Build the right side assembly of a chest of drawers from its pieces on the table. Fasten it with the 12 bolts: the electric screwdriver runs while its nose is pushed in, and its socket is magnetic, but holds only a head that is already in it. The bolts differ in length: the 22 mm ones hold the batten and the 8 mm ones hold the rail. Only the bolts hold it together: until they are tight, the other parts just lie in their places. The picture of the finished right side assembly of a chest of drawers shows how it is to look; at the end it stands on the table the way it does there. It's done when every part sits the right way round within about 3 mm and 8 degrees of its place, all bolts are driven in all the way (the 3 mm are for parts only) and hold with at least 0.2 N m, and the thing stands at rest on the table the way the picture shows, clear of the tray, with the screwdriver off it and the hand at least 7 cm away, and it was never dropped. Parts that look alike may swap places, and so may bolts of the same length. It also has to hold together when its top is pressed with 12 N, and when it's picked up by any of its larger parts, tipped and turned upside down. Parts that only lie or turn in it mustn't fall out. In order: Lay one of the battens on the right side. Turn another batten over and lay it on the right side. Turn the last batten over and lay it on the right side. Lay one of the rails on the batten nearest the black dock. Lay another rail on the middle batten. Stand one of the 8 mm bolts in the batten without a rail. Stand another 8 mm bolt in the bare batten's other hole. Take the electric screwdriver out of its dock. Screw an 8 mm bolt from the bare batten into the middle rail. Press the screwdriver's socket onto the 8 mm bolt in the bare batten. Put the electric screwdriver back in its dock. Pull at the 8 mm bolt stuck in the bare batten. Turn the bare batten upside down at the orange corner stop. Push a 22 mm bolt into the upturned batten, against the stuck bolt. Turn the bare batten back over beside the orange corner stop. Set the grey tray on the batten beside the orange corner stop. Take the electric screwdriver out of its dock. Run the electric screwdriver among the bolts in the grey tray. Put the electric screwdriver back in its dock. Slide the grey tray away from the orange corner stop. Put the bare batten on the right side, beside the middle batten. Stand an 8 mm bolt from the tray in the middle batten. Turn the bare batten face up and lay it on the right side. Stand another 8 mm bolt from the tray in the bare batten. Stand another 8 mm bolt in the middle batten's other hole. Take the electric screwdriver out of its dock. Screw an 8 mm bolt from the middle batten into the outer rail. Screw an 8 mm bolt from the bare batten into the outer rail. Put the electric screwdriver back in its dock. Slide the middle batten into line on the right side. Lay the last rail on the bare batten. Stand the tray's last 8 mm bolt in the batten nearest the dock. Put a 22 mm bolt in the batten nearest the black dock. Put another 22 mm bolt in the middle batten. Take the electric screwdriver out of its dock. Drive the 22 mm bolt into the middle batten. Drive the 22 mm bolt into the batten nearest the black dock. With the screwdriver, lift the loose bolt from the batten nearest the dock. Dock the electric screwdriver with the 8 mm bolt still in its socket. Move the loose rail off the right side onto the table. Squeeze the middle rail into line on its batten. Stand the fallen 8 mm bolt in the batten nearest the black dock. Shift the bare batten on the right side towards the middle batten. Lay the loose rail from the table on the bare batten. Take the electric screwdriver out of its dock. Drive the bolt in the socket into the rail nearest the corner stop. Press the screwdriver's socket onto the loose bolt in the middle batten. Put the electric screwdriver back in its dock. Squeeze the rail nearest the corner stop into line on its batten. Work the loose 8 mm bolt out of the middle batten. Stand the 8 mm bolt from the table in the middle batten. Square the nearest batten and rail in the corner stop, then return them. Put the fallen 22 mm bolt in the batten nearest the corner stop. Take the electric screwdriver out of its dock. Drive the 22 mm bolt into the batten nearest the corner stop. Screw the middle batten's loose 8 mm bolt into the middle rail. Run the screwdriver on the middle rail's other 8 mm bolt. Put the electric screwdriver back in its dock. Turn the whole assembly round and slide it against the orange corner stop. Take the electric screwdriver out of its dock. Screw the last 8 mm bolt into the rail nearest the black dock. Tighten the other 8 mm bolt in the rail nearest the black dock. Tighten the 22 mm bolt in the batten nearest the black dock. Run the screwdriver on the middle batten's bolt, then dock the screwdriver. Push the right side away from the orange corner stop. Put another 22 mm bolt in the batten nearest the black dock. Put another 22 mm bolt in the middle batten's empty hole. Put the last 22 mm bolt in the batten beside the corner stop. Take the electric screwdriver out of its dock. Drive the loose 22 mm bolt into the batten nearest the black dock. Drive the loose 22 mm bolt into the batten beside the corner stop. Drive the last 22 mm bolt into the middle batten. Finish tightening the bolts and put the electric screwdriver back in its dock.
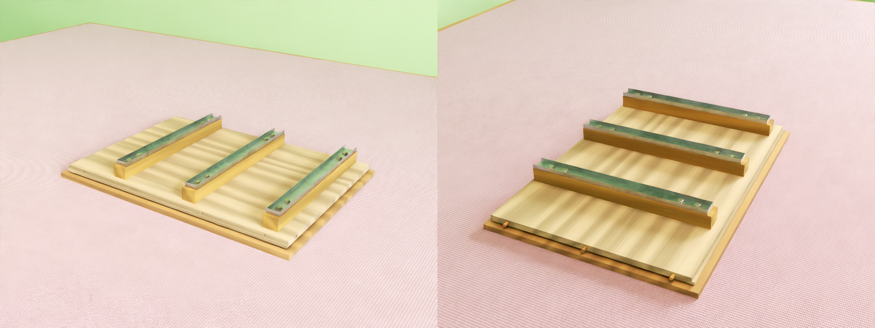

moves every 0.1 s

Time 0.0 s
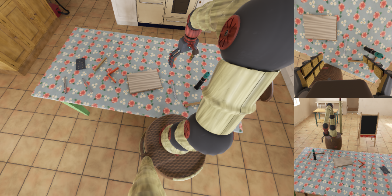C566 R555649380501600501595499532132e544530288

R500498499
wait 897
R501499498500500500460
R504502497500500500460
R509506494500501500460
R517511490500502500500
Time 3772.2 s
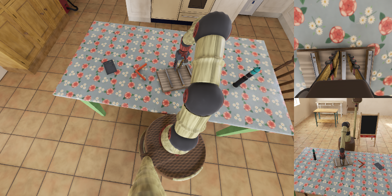C566 R568705416501600501597499523030e554565338

hold
hold
hold
hold
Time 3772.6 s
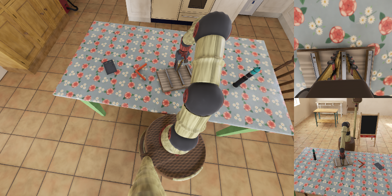C566 R568705416501600501597499523020e554565338

hold
R499498499500500500505
hold
hold
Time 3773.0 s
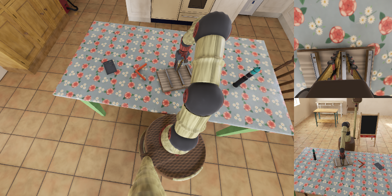C566 R567705416500600501597499522020e554565339

hold
hold
hold
hold
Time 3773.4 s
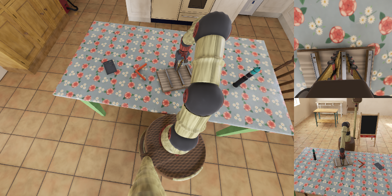C566 R567705416500600501597499522020e554565339

R500498499
hold
hold
hold
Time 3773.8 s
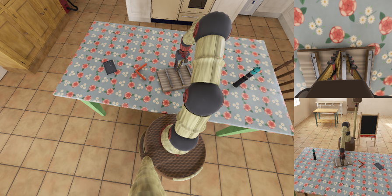C566 R568705416500600501597499522020e554565339

hold
hold
hold
hold
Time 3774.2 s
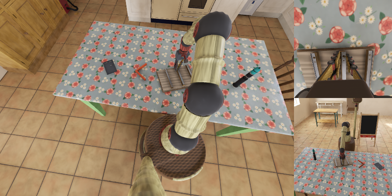C566 R568705416500600501597499522020e554565339

hold
hold
hold
hold
